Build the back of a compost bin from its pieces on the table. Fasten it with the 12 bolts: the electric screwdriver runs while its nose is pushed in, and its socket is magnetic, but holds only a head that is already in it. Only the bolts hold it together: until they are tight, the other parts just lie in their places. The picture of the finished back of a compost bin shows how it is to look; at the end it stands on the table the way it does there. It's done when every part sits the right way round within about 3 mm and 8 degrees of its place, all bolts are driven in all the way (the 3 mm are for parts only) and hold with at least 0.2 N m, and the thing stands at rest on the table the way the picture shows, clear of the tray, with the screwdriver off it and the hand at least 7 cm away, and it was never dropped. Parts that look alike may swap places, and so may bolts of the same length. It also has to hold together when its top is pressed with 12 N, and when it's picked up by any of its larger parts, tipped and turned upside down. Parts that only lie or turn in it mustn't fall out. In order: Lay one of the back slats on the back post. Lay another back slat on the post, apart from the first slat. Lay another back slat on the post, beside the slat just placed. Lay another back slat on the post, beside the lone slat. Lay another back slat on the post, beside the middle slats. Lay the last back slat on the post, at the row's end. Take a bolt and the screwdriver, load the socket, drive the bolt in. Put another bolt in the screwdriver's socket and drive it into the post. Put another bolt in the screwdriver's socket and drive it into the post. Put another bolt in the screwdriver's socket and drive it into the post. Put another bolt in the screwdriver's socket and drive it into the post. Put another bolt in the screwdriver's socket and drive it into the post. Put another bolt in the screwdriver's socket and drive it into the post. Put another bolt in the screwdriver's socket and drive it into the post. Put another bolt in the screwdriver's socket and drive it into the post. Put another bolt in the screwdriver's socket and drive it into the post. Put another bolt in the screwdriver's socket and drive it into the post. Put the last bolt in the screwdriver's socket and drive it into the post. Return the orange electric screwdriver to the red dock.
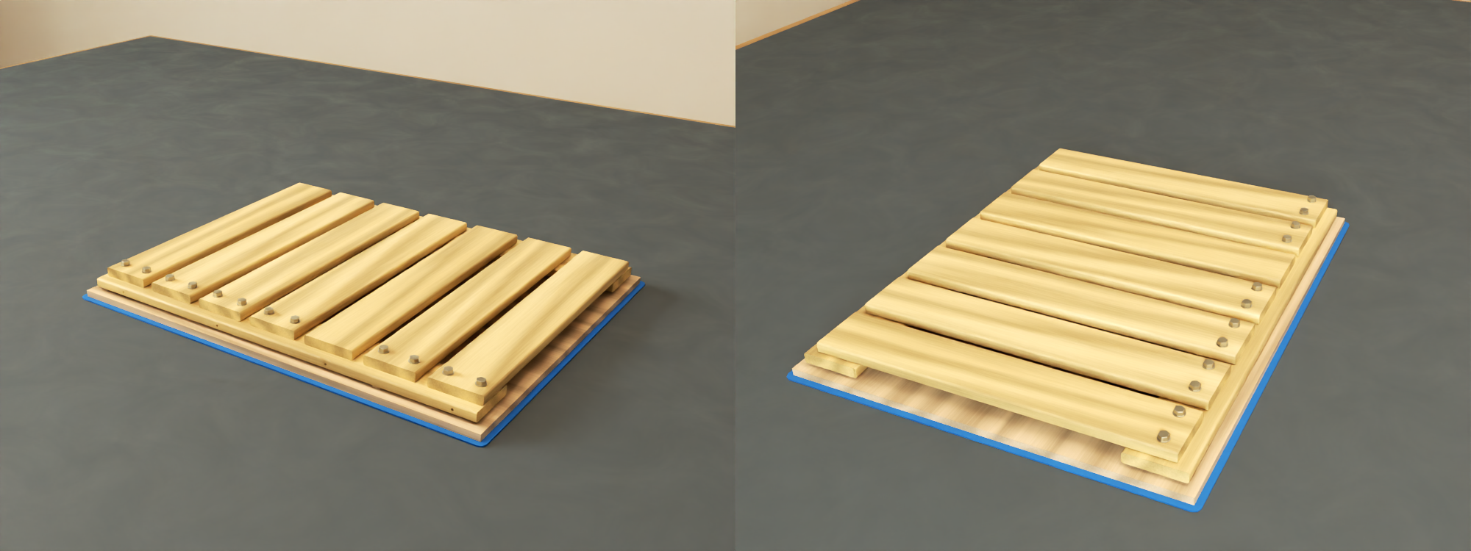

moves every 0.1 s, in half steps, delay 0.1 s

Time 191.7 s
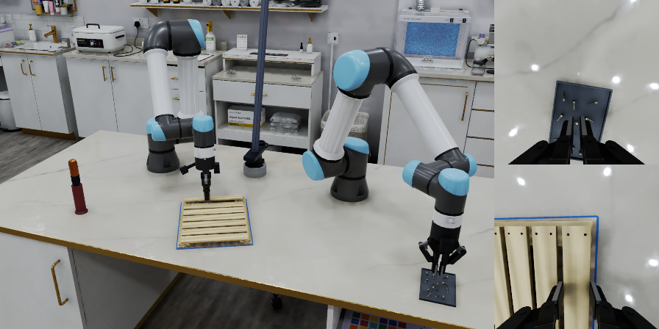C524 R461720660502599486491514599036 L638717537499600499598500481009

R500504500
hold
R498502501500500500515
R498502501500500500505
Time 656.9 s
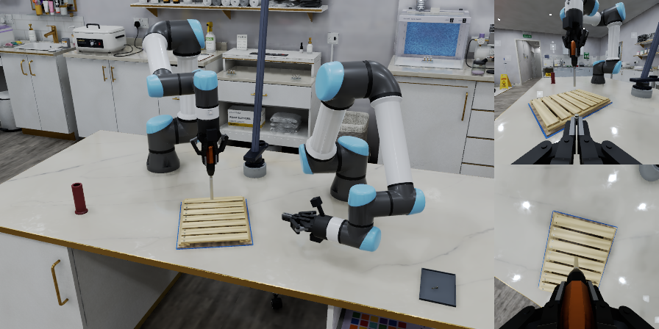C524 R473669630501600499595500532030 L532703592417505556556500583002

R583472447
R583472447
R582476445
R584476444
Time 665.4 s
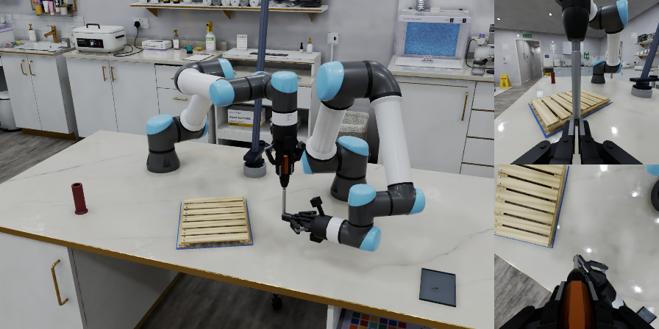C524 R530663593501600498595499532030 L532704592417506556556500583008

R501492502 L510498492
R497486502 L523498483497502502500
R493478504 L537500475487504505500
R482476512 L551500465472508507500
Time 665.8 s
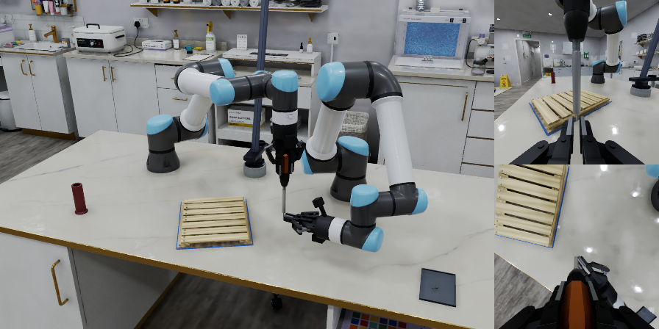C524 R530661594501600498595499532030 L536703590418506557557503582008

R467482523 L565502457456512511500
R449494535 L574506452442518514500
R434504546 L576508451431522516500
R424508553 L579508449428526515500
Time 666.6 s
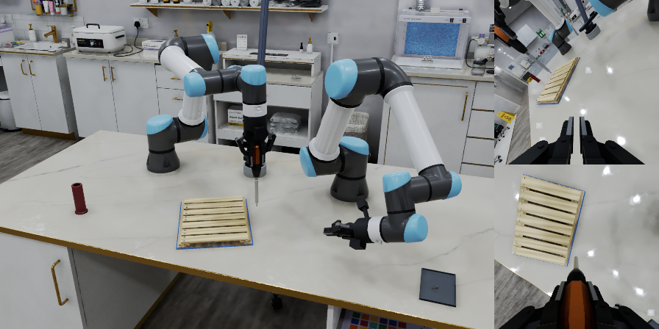C524 R504662612502600498595499532030 L569706569433547557568569524008

R421512555 L585510448436538504500
R416510556 L586510445436542499500
R416510556 L581510444441542496500
R417512557 L581506444442542494500
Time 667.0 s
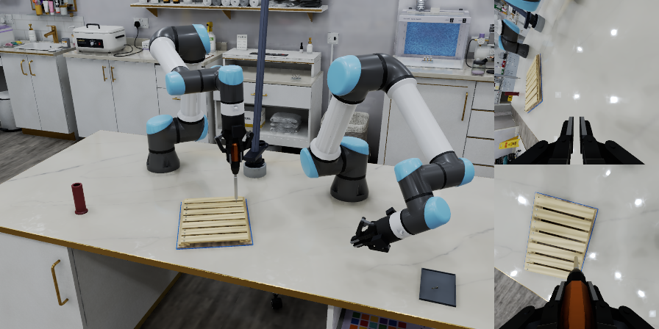C524 R486665625502600498595499532030 L588708558446570547565570471008

R419514556 L584506444444544490500
R419514556 L585506446448546485500
R418514555 L583506447452548483500
R416514556 L584506444453548481500
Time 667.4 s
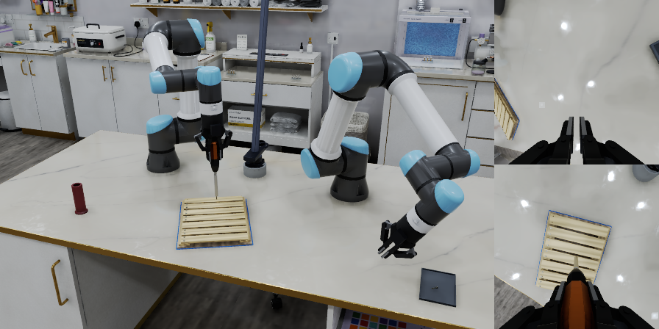C524 R467668637502600498595499532030 L606709546465589530551545427008

R418512555 L584508444457546476500
R423512552 L581510448463544475500
R431516545 L574512452468540475500
R443520538 L563518461473534476500
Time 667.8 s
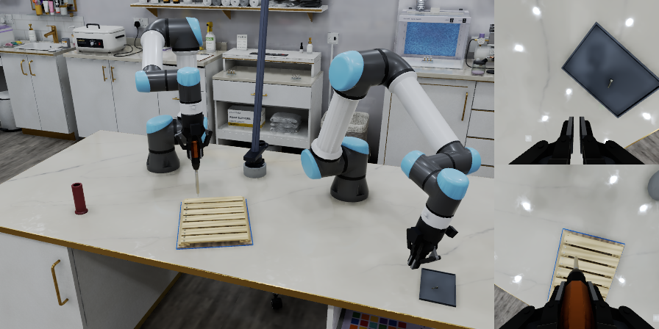C524 R450672649502600498595499532030 L624711534487599511527514405008

R462520526 L544524473480524481500
R478518514 L526526485489514488500
R490514506 L510522494
R498508501 L502514499
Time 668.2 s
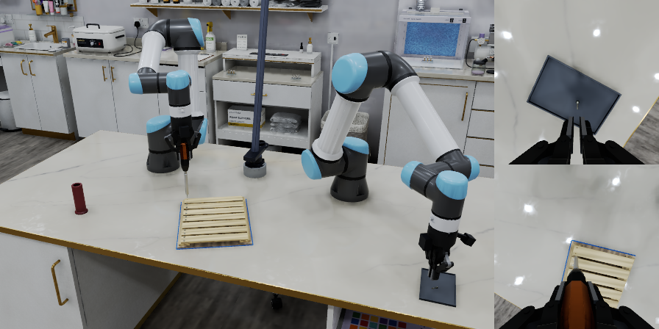C524 R442677654501600498595499532030 L633716529499600500512500401008

hold
hold
hold
hold
hold
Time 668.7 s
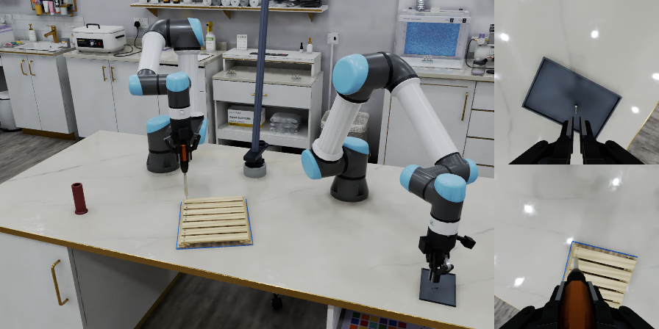C524 R442677654501600498595500532030 L633717529500600500512500401008

hold
R500500500
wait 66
L500504500
R501502502 L500510500
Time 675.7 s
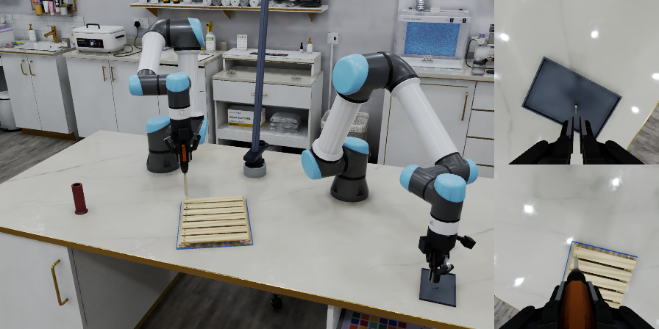C524 R442677654501600498595500532030 L633717529500600500512500401008

R499504503 L501516502
R499508503 L501520502
R499510503 L498522501
R501510502 L498518501
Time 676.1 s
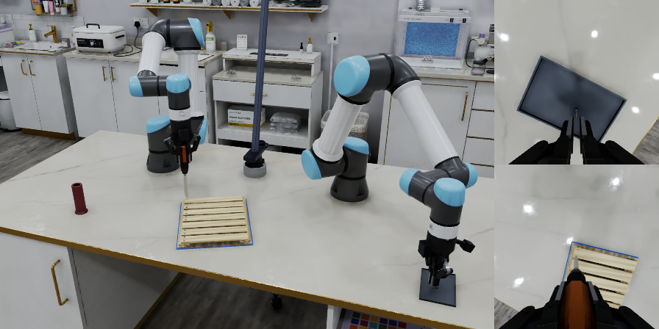C524 R442679654501600498595499532030 L633721529499600500512500401008

R501506502 L498514501
R500506500 L500510500
R500506500 L500506500
R501508502 L500504500
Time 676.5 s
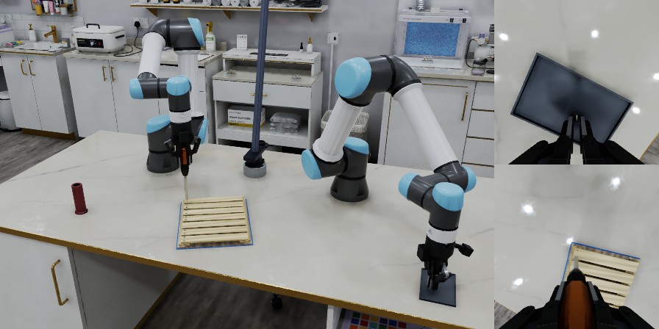C524 R442681654501600498595500532030 L633724529500600500512500401008

R501506502 L500504500
R498506501
hold
R500500500
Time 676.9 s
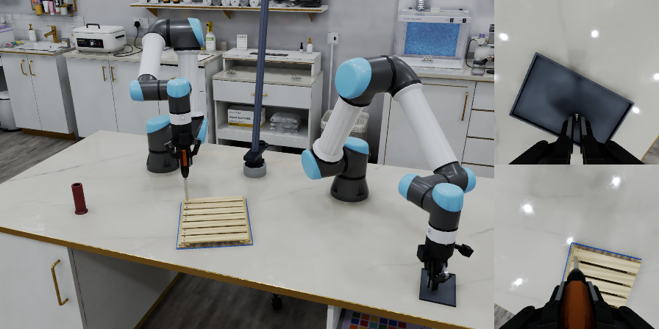C524 R442683655501600498595499532030 L632724529500600500512500401009

hold
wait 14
R500500500 L501502502
R500504500 L500502504
R500508500 L503502505
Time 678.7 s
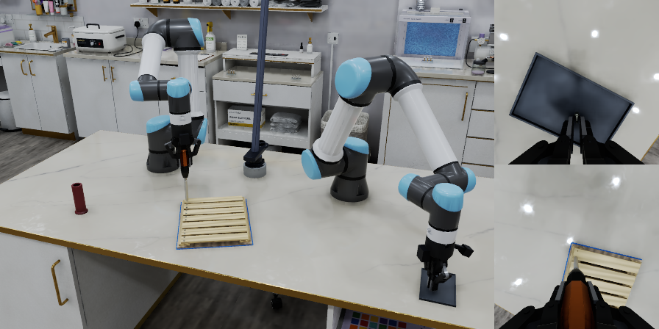C524 R442683654501600498595500532030 L633724530500600500512500401008

R500512500
R500514500 L505502502
R500512500 L505502502
L505502502
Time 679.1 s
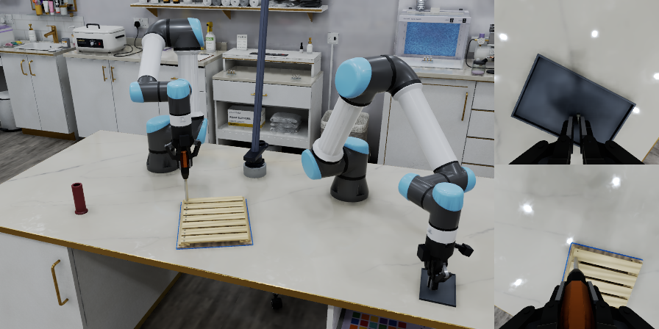C524 R442684654501600498595499532030 L633724530499600500512500401008

R499510503
R498512501 L501502502
L500502500500500500495
R500512500
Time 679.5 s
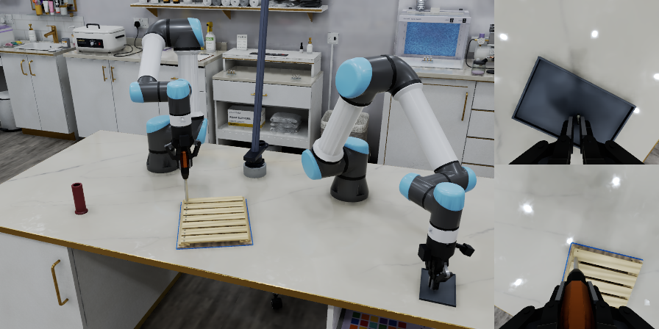C524 R442684654501600498595499532030 L634724530500600500512500401008

L500502500
hold
R501512502500500500500
hold
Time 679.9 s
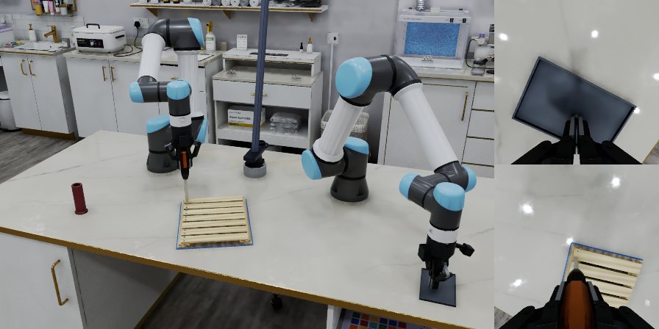C524 R442684654501600498595499532030 L634724530499600500512500401002

hold
hold
hold
L500500500
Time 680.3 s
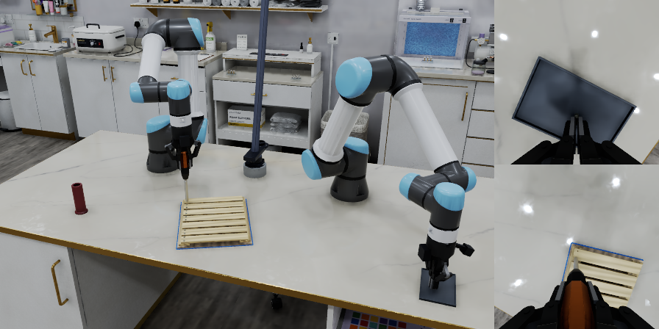C524 R442684654501600498595500532030 L634724530499600500512500401002

L500496500
L500484500
L497468499
L490460506502494503500
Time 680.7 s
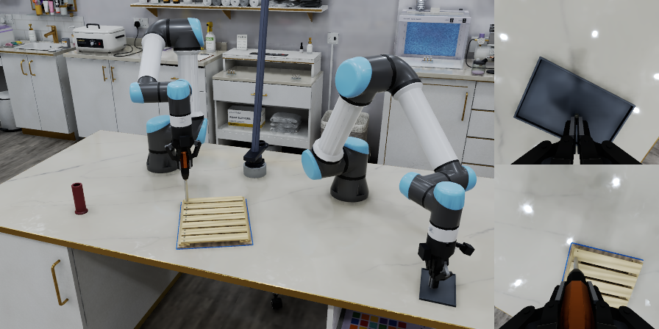C524 R442684654501600498595500532030 L634722530499600500512500401003

L480456513507488508500
R499510503 L461462524515480515500
L440474536523470521500
L425482546531462524500
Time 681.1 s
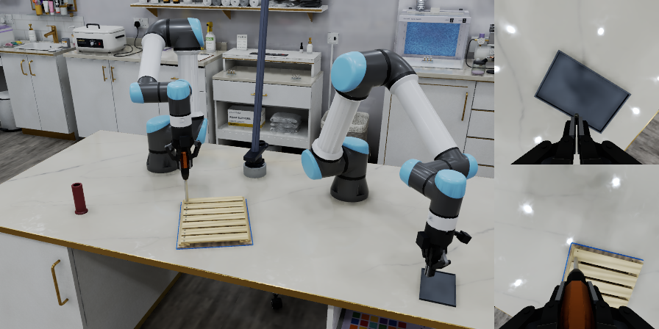C524 R442685654501600498595499532030 L627713534491599506524508403003

L418486550537456525500
L415488552541454525500
R501510502 L410492552545454523500
L410494552546456518500
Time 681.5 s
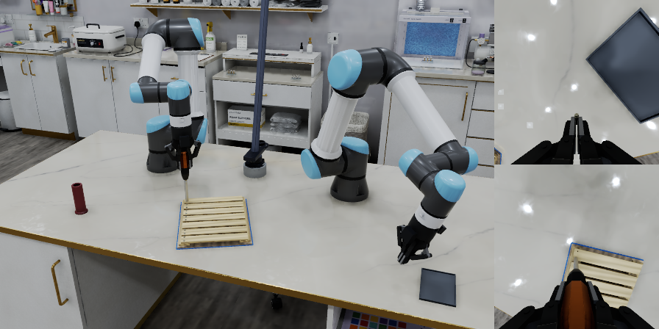C524 R442685654501600498595499532030 L609710545470592526549538422003

L412494551552454515500
L416494551554456511500
L418494555557456507500
R500510500 L416492556557458505500
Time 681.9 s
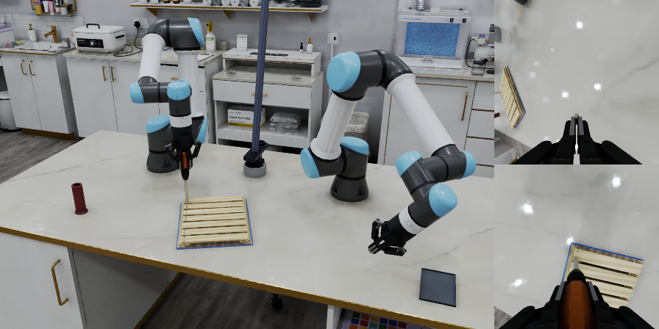C524 R443685654501600498595500532030 L590709557450575544565566462002

L415492552561460503500
L413492553566462500500
L415490552567464497500
L416490551567466493500
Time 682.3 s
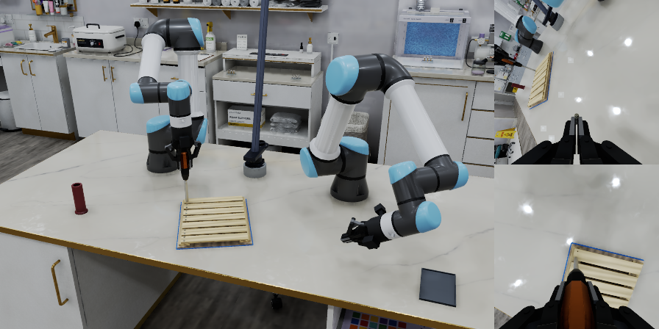C524 R442685654501600499595499532030 L571707568435551556569571515002

R501510502 L415492549569468492500
L414492550571470488500
R498510501 L414492550573472487500
L415492552572476485500
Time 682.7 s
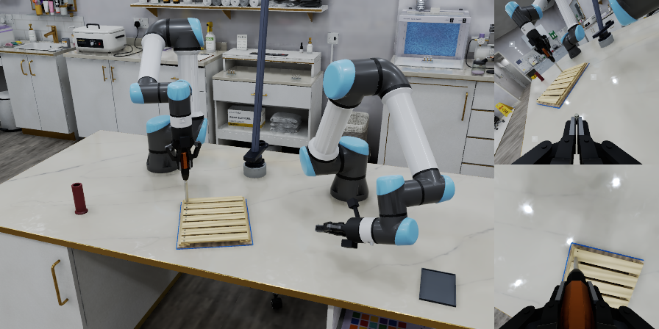C524 R443685654501600498595500532030 L553705579425527560565545561002

L419494552567480485500
L430496543552484487500
L439498538538488490500
L457500526520494496500
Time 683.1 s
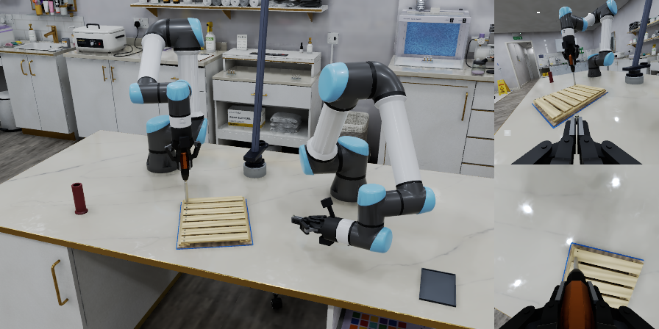C524 R442685654501600499595499532030 L536703589419508558558506581002

L475502516
R501510502 L490502508
hold
hold
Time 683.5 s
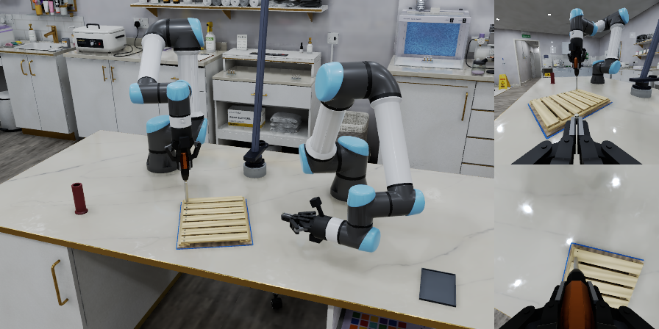C524 R442685654501600498595499532030 L532703592418505557557501582002

hold
R499510503 L498500501
hold
R499512503 L500500500
